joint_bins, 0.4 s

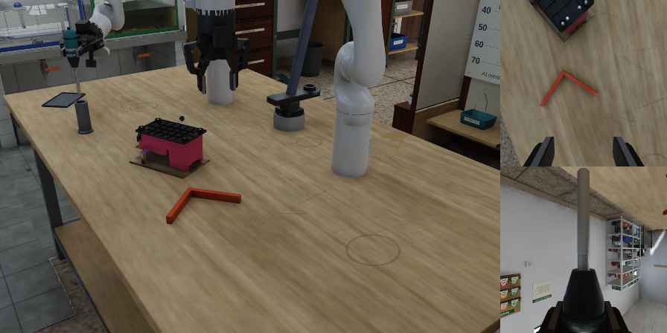R joints -30 43 12 121 -91 90 -17, 552 -329 252, 63 76 -14, -77 64 0, 36. L joints 11 9 6 99 -2 72 101, 426 290 294, 0 -1 -100, -97 26 0, 57. Camera 906 1118 586, -50 -74 -46, -83 56 0

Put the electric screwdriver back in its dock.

128 129 128 128 128 128 129 78 127 127 128 129 129 127 129 169
